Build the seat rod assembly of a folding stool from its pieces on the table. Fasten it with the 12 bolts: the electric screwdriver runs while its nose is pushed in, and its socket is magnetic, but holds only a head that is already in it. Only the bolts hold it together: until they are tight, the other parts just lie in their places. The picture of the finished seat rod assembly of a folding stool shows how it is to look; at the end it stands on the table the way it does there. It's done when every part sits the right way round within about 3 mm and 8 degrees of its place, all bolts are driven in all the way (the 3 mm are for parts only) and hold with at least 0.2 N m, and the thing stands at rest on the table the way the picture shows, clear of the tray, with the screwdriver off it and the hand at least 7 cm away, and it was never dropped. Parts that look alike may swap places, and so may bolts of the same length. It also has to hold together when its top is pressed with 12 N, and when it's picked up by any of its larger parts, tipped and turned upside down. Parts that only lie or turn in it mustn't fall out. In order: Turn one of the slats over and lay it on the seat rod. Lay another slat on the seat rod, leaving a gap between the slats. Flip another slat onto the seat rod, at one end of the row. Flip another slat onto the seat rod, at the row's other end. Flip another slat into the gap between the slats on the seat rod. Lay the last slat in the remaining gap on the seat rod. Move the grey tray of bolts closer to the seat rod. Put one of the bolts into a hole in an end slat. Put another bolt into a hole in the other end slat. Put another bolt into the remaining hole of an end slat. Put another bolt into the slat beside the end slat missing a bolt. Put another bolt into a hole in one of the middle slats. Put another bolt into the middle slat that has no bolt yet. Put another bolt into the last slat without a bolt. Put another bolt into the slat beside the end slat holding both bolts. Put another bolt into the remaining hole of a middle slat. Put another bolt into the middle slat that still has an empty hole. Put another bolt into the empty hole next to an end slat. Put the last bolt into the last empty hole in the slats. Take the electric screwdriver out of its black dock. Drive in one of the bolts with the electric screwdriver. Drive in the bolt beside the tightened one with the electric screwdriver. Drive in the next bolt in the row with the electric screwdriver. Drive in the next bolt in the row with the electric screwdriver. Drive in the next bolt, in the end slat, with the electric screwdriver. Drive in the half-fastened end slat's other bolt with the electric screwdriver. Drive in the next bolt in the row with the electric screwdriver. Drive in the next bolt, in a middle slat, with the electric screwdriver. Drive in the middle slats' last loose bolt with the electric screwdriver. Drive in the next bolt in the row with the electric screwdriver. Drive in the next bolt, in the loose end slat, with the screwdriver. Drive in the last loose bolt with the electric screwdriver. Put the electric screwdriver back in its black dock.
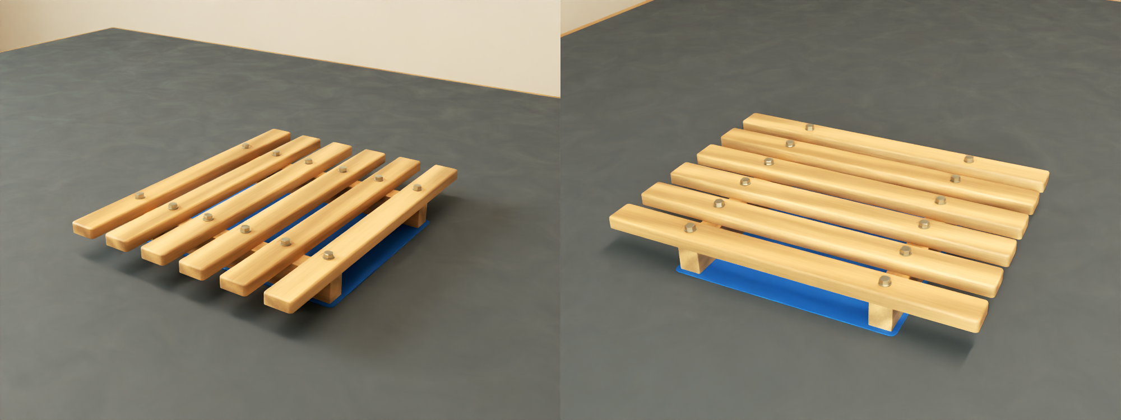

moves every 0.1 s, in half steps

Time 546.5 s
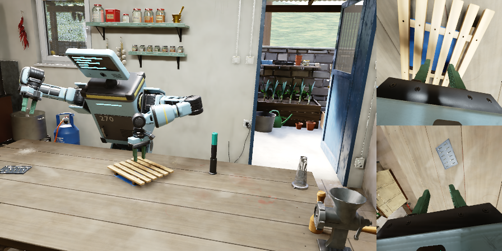C515 R285596640489591459523542588048e246573719 L440653620500600500432500427044e510581643

B484528500
B483530501
B483530501
B484528500
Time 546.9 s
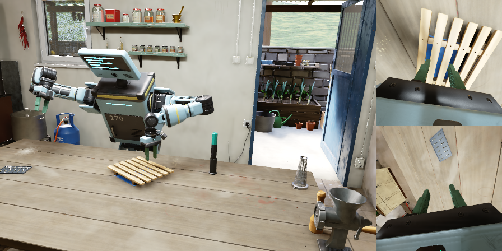C515 R301596644489591459523542588048e260573723 L455653624500600500432500427044e525581647

B486525500
B490519500
B494511500
hold
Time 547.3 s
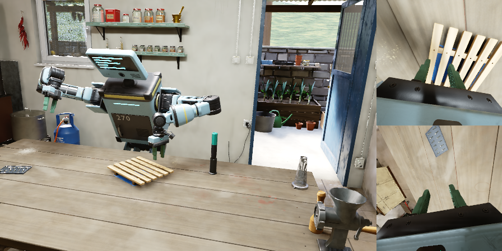C515 R309596646489591459523542588048e270573726 L464653626500600500432499427044e535581650

hold
hold
hold
hold
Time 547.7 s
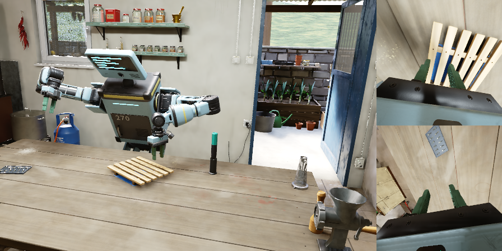C515 R308596646489591459523542588048e270573726 L463653626500600500432500427044e534581650

L500500500
hold
hold
hold
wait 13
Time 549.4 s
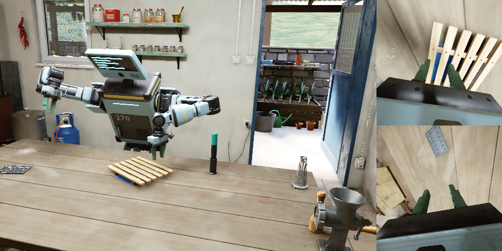C515 R308596646489591459523542588048e270573726 L463653626500600500432500427044e534581649

R500496500
R500490500
R500484500
R500478500
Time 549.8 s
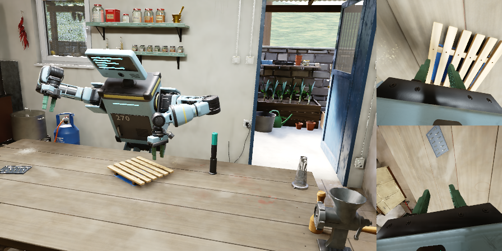C515 R308593646489591459523542588048e270572725 L463653626500600500432500427044e534581649

R496478499
R491484497502498500540
R483502492506496499540
R474520488508496499540
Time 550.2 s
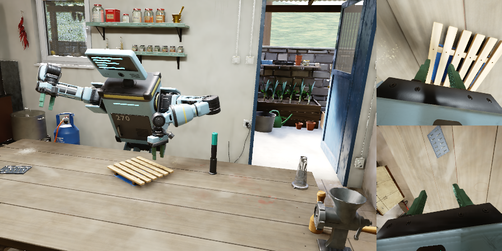C515 R306592645491592462521540589072e270571724 L463653626500600500432500427044e534581649

R465542481510496499540
R456558476510494499531
R452570477512492500500
R452576477512492500500
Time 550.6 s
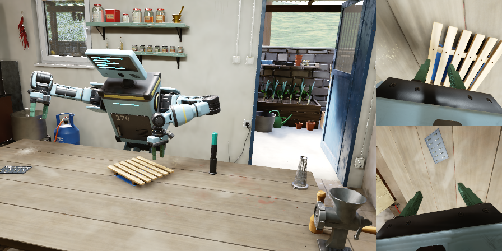C515 R296605640493595470517531594092e269576724 L463653626500600500432500427044e534581649

R454576477512492498500
R454576477514494498500e500512488
R454578477512494498500
R454580478512492500500
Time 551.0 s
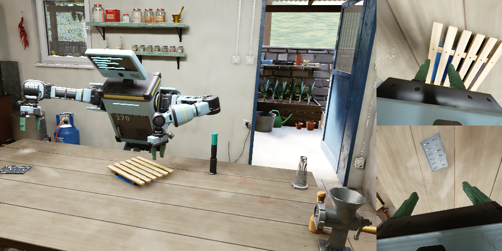C515 R286623635496598479512521597110e269579721 L463653626500600500432500427044e534581649

R455582480514492500500
R455582480512492498500
R456582478512492498500
R454582478512492500500
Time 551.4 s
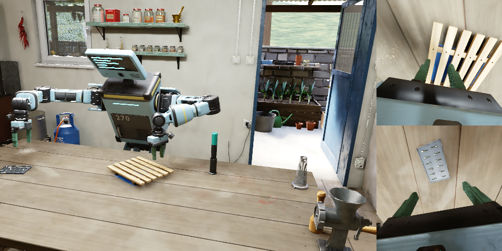C515 R275641630498599489506511599110e270584714 L463653626500600500432500427044e534581649

R456576478512494500500e514514456
R459572480512494498500
R465564483510494499500
R474554488508496501500
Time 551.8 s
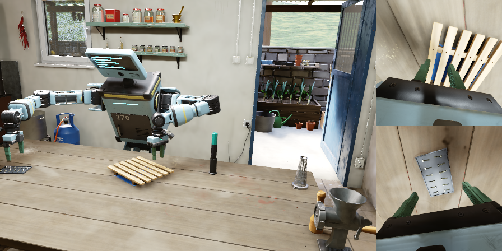C515 R267657626500600498501502600110e274589704 L463653626500600500432500427044e534581649

R482536490504496501500
R487524494502498500500
R493512497
hold
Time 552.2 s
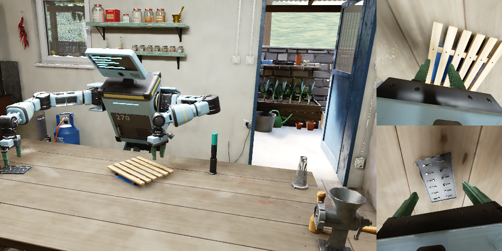C515 R265661625500600500500500600110e276591699 L463653626500600500432500427044e534581649

R500500500
hold
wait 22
R500506500
R500514500
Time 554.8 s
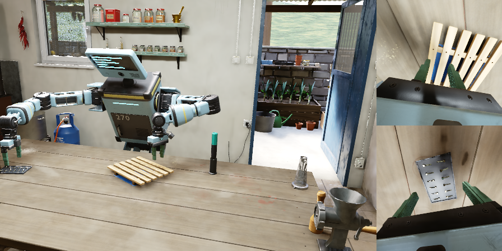C515 R265662625500600500500500600110e276591700 L463653626500600500432500427044e534580649

R500526500
R498536498500498500500
R498540498
R500540498
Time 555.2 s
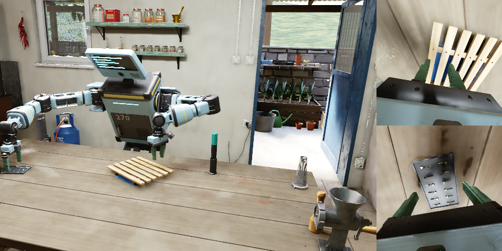C515 R264670625500600500499500600110e277595698 L463653626500600500432500427044e534581649

R502534500
R502526500
R500516500
R498510500
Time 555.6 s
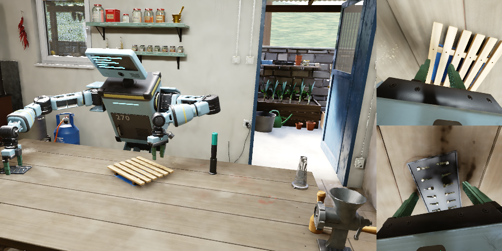C515 R264675625500600500499500600110e277597697 L463653626500600500432500427044e534581649

hold
R500502500
R500502500500500500460
R500502500500500500460
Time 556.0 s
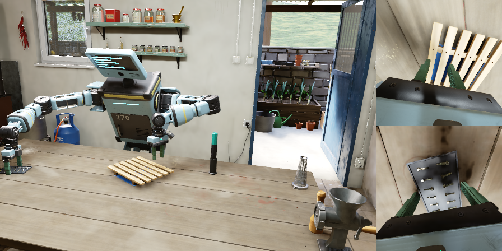C515 R264675625500600500499500600096e278598697 L463653626500600500432500427044e534580649

R500502500500500500460
R500502500500500500490
R500502500500500500490
R500502500500500500490
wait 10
R500498500
R500496500
R498494500
R500490500
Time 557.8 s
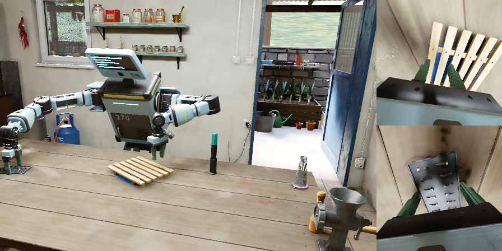C515 R264675625500600500499500600096e277598697 L463653626500600500432500427044e534581649

R507486503500496500500
R515482506500494500500
R519482507500492500500
R519478507500490500500
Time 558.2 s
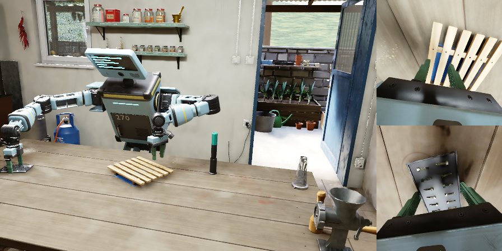C515 R267673626500600500495500600096e276596699 L463653626500600500432500427044e534580649

R523480507500490500500
R528482510500490500500
R532484513500486500500
R537486515500484500500e492486513
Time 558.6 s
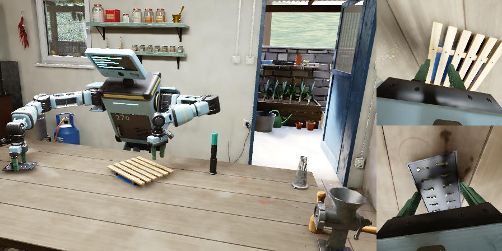C515 R273671628499600500485499599096e275595702 L463653626500600500432500427044e534580649

R543492516500482500500
R547494517500478500500
R552492521500476500500
R558494524500474500500
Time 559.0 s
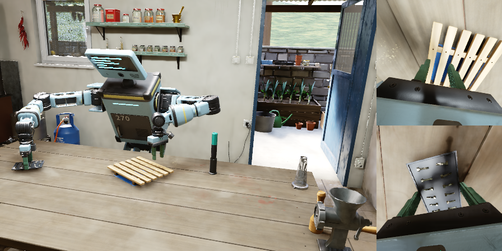C515 R283670632499600500470499595096e273593705 L463653626500600500432500427044e534581649

R564494525500472498500
R571494526500470498500
R573494528500468500500
R575494529500466500500e502492498
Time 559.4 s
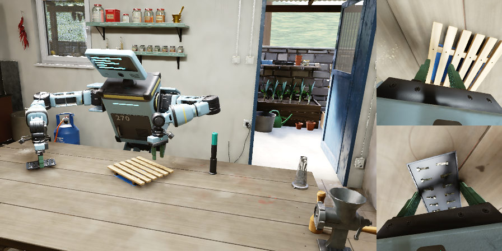C515 R298670638499600500448500586096e273593707 L463653626500600500432500427044e534581649

R579494531502464500500
R581494530500464500500
R582496532500464500500
R579492529500466500500
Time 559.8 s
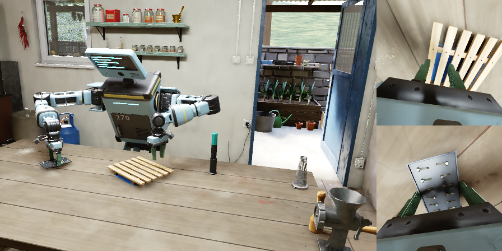C515 R315670644499600500427500568096e274593705 L463653626500600500432500427044e534580649

R579492529502466500500e510496472
R575494529502466498500
R571494528500468498500
R566494524500470500500
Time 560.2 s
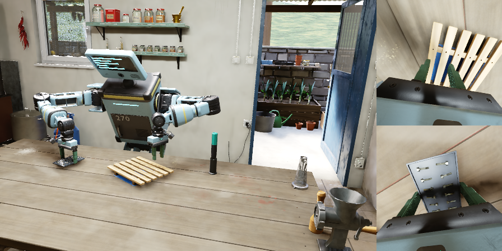C515 R332670650500600500412500547096e276593699 L463653626500600500432500427044e534581649

R562496523500472500500e519500465
R558498522500474500500
R552498521500478500500
R545498518500480500500
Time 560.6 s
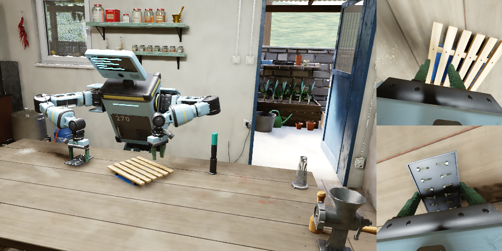C515 R345671655499600500404499528096e280594691 L463653626500600500432500427044e534582650

R539500516500482500500
R535502515500484498500e517500477
R530502514500486498500
R526500510500488500500
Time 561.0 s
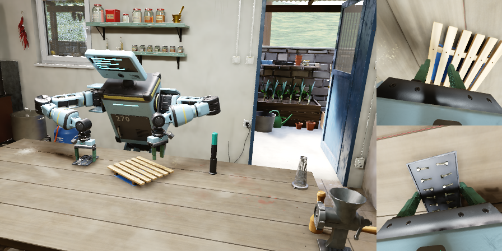C515 R353672658500600499401500516096e284595686 L463653626500600500432500427044e534582650

R522502511500490500500
R520502509500492500500
R517502508500494500500
R513504506500494500500
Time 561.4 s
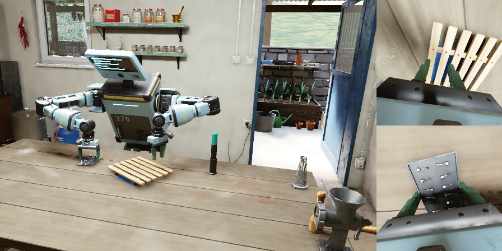C515 R357674660500600499400500509096e287597682 L463653626500600500432500427044e534582650

R507502503
R502500502
R500498500
R500498500
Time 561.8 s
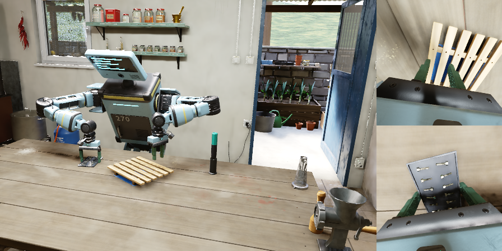C515 R358675661500600500400500508096e287598682 L463653626500600500432500427044e534582650

R500498500
R500500500
hold
hold
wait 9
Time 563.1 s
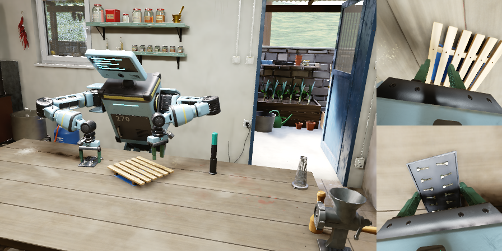C515 R358675661500600499400500508096e287598682 L463653626500600500432500427044e534582650

hold
hold
hold
hold
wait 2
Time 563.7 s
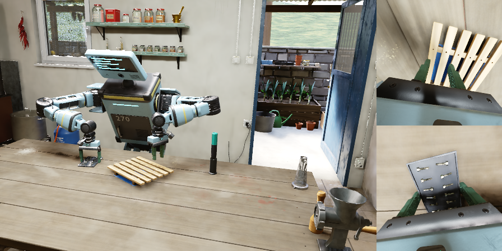C515 R358675661500600499400500507096e287598682 L463653626500600500432500427044e534582650

hold
hold
hold
hold
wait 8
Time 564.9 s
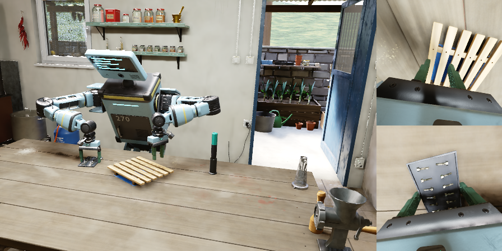C515 R358675661500600499400500508096e287598682 L463653626500600500432500427044e534582650

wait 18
R500500500
hold
hold
hold
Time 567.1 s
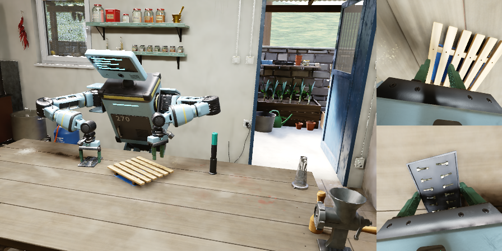C515 R358675661500600500400500508096e287598682 L463653626500600500432500427044e534582650

hold
hold
hold
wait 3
R500506500500500500514
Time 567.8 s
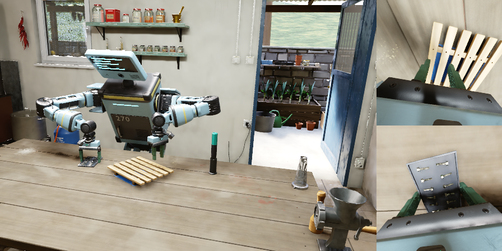C515 R358675661500600500400500507096e287598682 L463653626500600500432500427044e534582650

hold
hold
hold
R498504500
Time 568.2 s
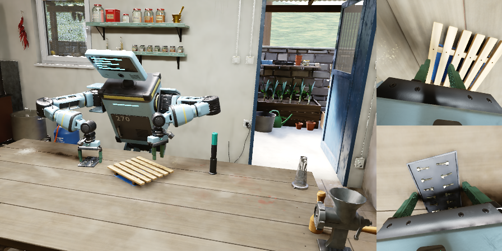C515 R358675661500600500400500507109e287598682 L463653626500600500432500427044e534582650

R498500500 L500494500
R500494500 L498488500
R500484500 L498482500
R500474500 L500476500
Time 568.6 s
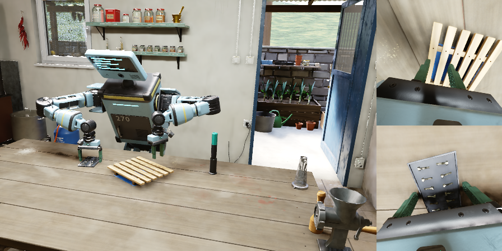C515 R358674661500600499400500507110e287597682 L462651626500600500432500427044e534581650

R500464502 L502468498500496500500
R500454500 L503464491500492500500
R500446500 L508464483500486500500
R500442500e498462502 L511468476500480500500
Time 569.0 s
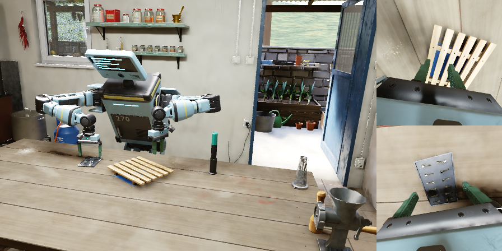C515 R358664661500600499400500507110e286592683 L463643624500600499437500423044e535579651

R502444500 L514472470500472500500e500488502
R500452500e501470504 L517478465502468500500
R500464500 L516482459500466500500e496490499
R498480502 L516488461502466498500
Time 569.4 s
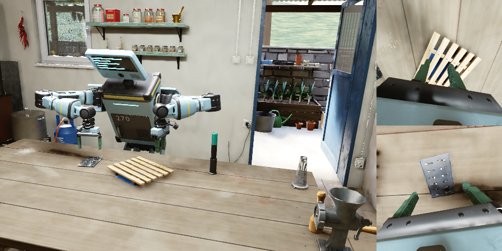C515 R358654661500600500400500507110e286585684 L467638616500600500457500410044e535578651

R500486498 L513484466500470498500
R500498500 L512492474500476500500
L509494480500484500500
L506496487500490500500
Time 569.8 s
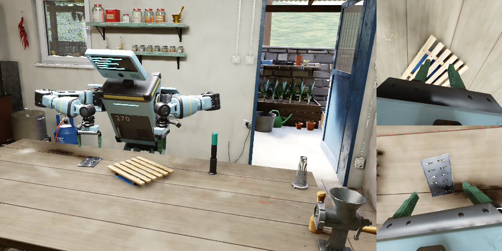C515 R358652661500600499400500507110e286584684 L469636610500600500474501403044e534577651

hold
hold
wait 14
B500501500
B500504500
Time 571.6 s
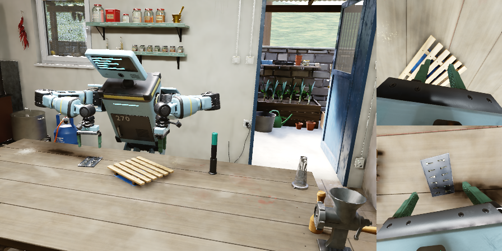C515 R358652661500600500400500507110e286584684 L470635609500600500476500403044e535577651

B500508500
B500512500
B500515500
B500518500
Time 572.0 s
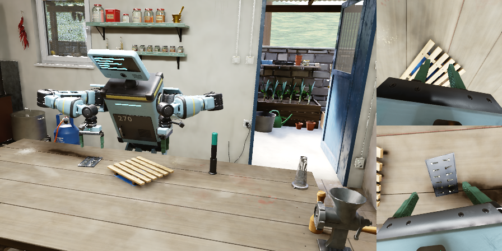C515 R363652660500600500400500507110e290584683 L474635608500600500476500403044e539577649

B500522500
B500525500
B500527500
B500530500
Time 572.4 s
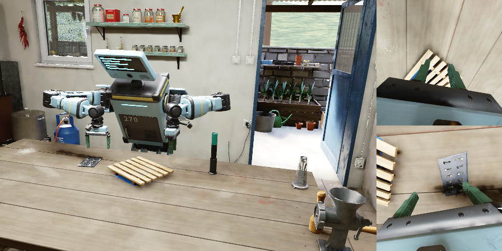C515 R373652657500600500400500507110e301584680 L485635606500600500476500403044e550577647

B500532499
B501534499
B501535500
B500536500
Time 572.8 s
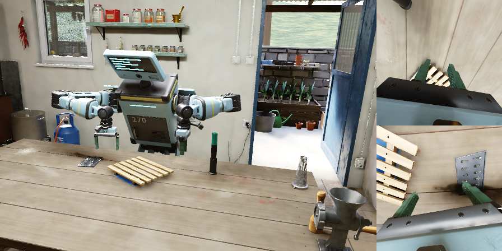C515 R388652653500600500400500508110e315584677 L499635602500600500476500403044e564577643

B500537500
B500538500
B500538500
B500537500
